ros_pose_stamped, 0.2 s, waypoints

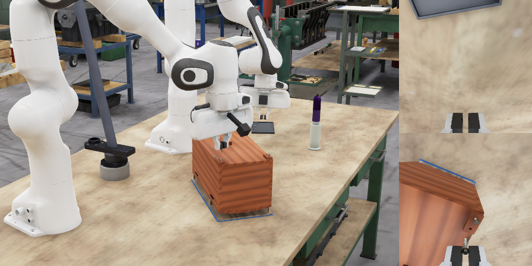R 457 -105 222, 0 0 -100, -42 -91 0, 6. L 300 579 98, 8 -29 -95, 97 26 0, 5. Camera 1131 -1455 757, -46 83 -32, 88 48 -1
right_pose: {position: {x: 0.4574, y: -0.1054, z: 0.2218}, orientation: {x: -0.977, y: 0.213, z: 0.000, w: 0.001}}
right_gripper: {position: 0.0062}
left_pose: {position: {x: 0.3005, y: 0.5793, z: 0.0977}, orientation: {x: 0.601, y: 0.785, z: -0.093, w: 0.120}}
left_gripper: {position: 0.0054}

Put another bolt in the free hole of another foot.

right_pose: {position: {x: 0.4550, y: -0.1111, z: 0.2138}, orientation: {x: -0.962, y: 0.272, z: 0.000, w: 0.001}}
right_gripper: {position: 0.0001}
left_pose: {position: {x: 0.2689, y: 0.6211, z: 0.0771}, orientation: {x: 0.592, y: 0.801, z: -0.052, w: 0.071}}
left_gripper: {position: 0.0077}
